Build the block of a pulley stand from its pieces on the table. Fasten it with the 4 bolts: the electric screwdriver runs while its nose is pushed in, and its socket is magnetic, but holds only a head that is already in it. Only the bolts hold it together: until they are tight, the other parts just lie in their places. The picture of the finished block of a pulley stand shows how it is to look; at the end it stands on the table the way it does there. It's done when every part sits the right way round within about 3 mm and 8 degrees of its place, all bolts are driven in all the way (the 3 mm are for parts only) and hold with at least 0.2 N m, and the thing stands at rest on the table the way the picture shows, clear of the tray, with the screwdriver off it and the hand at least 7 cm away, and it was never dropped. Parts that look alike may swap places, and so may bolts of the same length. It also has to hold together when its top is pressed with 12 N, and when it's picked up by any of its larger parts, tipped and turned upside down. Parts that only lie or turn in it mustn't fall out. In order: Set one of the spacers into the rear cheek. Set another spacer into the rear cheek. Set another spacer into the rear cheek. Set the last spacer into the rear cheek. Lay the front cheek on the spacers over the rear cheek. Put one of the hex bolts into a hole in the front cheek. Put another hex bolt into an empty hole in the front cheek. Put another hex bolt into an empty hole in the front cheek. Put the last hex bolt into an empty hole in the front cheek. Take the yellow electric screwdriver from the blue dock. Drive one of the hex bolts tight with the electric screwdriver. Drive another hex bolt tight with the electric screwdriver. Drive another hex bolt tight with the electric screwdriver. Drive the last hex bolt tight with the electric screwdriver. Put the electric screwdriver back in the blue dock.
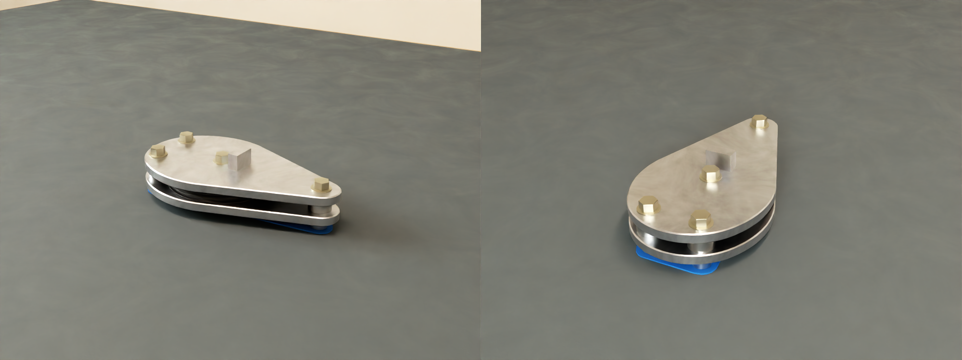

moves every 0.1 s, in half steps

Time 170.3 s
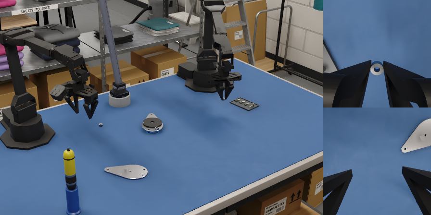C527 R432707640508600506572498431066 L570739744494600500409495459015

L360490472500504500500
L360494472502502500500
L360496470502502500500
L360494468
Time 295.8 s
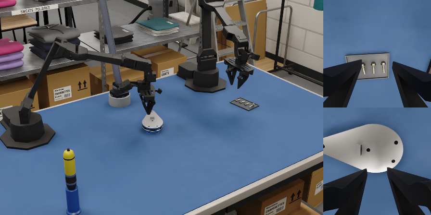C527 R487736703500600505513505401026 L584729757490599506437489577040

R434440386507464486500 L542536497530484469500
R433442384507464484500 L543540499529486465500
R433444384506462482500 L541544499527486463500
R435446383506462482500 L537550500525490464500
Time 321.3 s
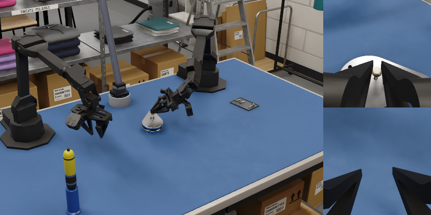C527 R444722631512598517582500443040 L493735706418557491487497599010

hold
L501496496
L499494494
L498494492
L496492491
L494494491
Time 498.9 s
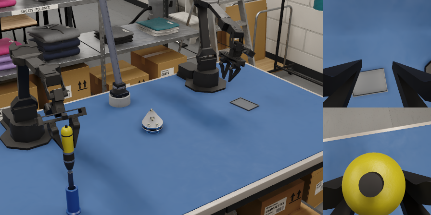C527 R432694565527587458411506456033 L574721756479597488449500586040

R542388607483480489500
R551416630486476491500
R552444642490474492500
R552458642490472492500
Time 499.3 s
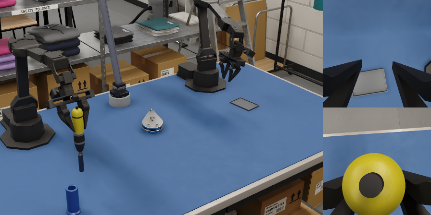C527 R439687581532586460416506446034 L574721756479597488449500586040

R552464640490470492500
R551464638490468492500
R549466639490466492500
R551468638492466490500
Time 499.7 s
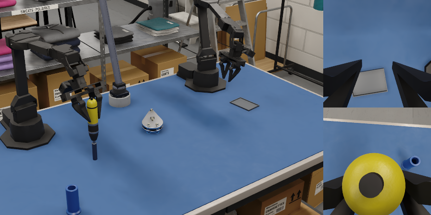C527 R448689601538586466426506433034 L574721756479597488449500586040

R551470638492464490500
R551470638493464489500
R551470638493462489500
R551470636493462489500
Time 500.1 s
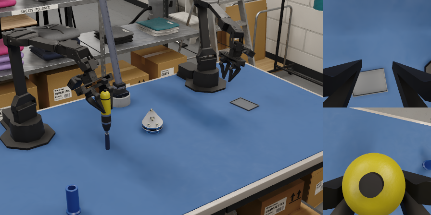C527 R457691622544586474440506420034 L574721756479597488449500586040

R550472634493462489500
R554474633494462491500
R554476633494462491500
R556478633496464493500
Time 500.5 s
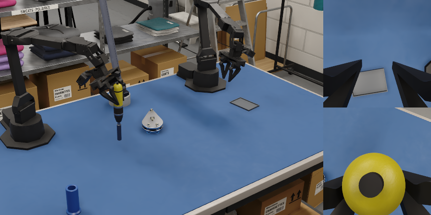C527 R465693639548586482455506411034 L574721756479597488449500586040

R554482631496464493500
R556488631499464494500
R558492631499464494500
R562494632499466494500
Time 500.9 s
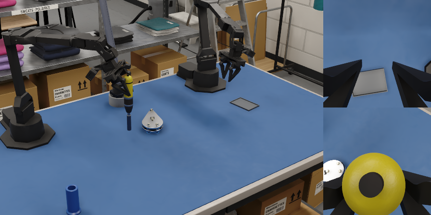C527 R472693659550586491473506404034 L574721756479597488449500586040

R563490634499466494500
R560488632498466492500
R558488631498468492500
R557488629500470492500
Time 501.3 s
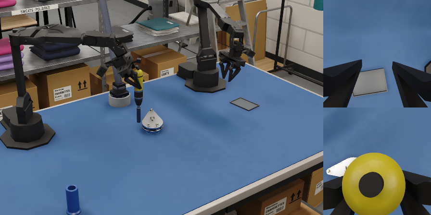C527 R481696679550586500491506401034 L574721756479597488449500586040

R557490627501472494500
R554490623501474494500
R547496610501478494500
R536508588501482496500
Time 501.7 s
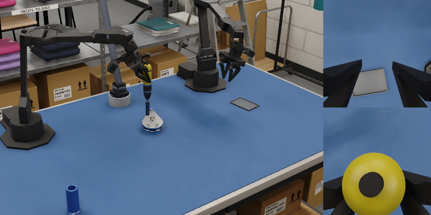C527 R490698700550586509507506400034 L574721756479597488449500586040

R526516562
R520514536501494494500
R515504519
hold
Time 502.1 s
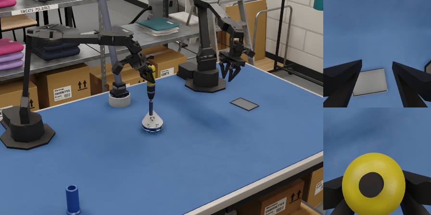C527 R493703708549586511512506401034 L574721756479597488449500586040

R505492503
hold
hold
hold
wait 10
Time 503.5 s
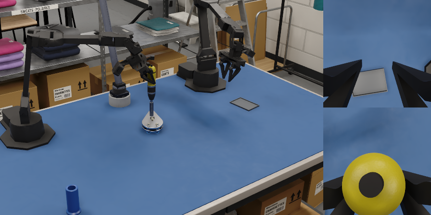C527 R493703708549586511512506401034 L574721756479597488449500586040

hold
hold
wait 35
R504488501
R506494501
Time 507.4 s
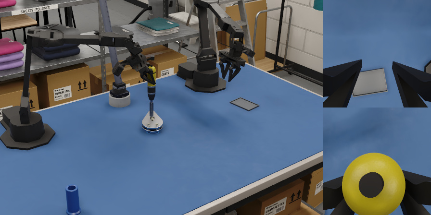C527 R493704708549586511512506401034 L574721756479597488449500586040

R508500500
R506502501
R506498501
R504494501
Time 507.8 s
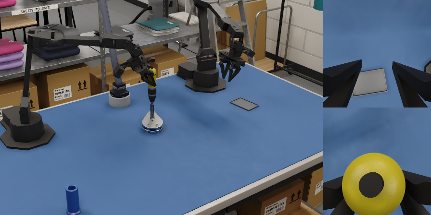C527 R493706708550586511512506401034 L574721756479597488449500586040

R504492501
R502492502
R502492502502500498500
R502492502
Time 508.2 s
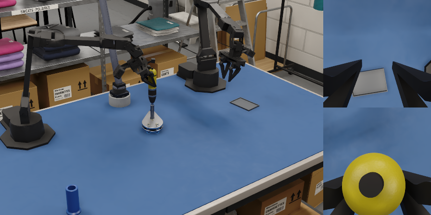C527 R494707708549586511512506401034 L574721756479597488449500586040

R502492502
hold
hold
hold
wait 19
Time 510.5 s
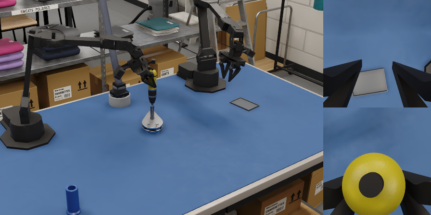C527 R494708708549586511512506401034 L574721756479597488449500586040

hold
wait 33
R502488502
R502500502500500498500
R502510502500500500500
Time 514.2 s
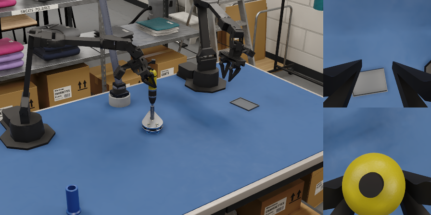C527 R494708708549586511512506401034 L574721756479597488449500586040

R500518502
R500522502498500502500
R498520502
R498518502
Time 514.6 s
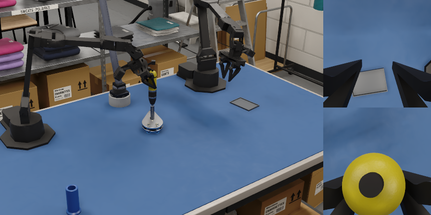C527 R494709708549586511512506401034 L574721756479597488449500586040

R500518500
R498520500
hold
R500520500
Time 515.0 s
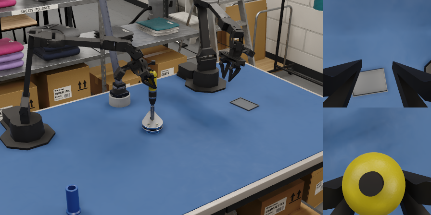C527 R494709709550586511512506401034 L574721756479597488449500586040

hold
hold
hold
hold
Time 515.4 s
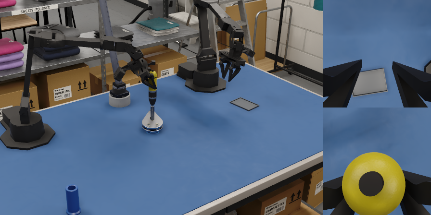C527 R494709709550586511512506401034 L574721756479597488449500586040

R498518500
hold
R498518500
R498518500
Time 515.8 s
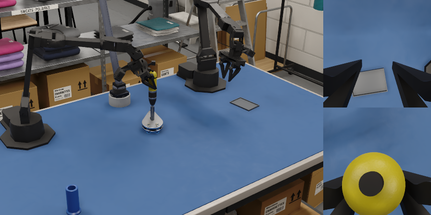C527 R494709709550586511512506401034 L574721756479597488449500586040

R498518500
R498518500
R498520500
hold
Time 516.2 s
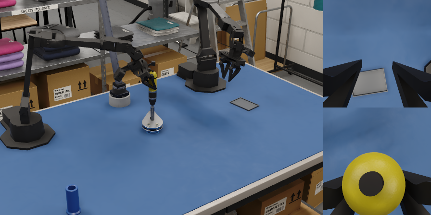C527 R494710709550586511512506401034 L574721756479597488449500586040

hold
R498520500
hold
hold
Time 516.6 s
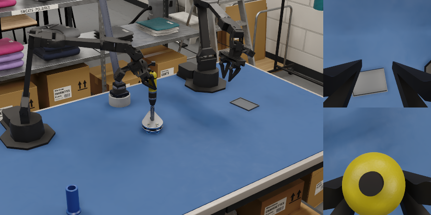C527 R494710708550586511512506401034 L574721756479597488449500586040

R498520500
hold
hold
hold
